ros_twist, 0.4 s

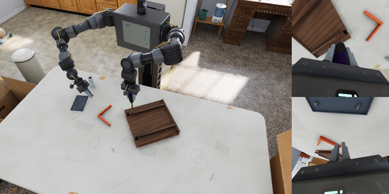R 522 -188 78, 1 60 -80, -82 -45 -35, 10. L 499 154 220, 0 0 -100, -1 -100 0, 33. Base. Camera 1174 589 1166, -58 -28 -76, -45 89 1

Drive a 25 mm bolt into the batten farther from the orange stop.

right_twist: {linear: {x: 0.036, y: -0.094, z: -0.033}, angular: {x: -0.56, y: 0.83, z: -1.58}}
right_gripper: {position: 0.010}
left_twist: {linear: {x: 0.000, y: 0.000, z: -0.001}, angular: {x: 0.00, y: 0.00, z: 0.00}}
left_gripper: {position: 0.000}
cmd_vel: {linear: {x: 0.000, y: 0.000}, angular: {z: 0.000}}
